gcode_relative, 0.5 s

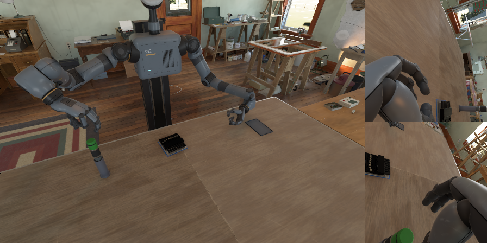R 537 -432 294, 1 -1 -100, 48 88 0, 70, tips 17 3 123, 28 90 125, 6 90 124, -13 40 67. L 492 276 101, -15 -98 12, -84 20 50, 5, tips 18 -31 107, 25 -61 109, 6 -44 75, -13 -41 67. Base. Camera 1181 -288 722, -74 30 -60, 38 92 -2

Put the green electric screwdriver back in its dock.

M2
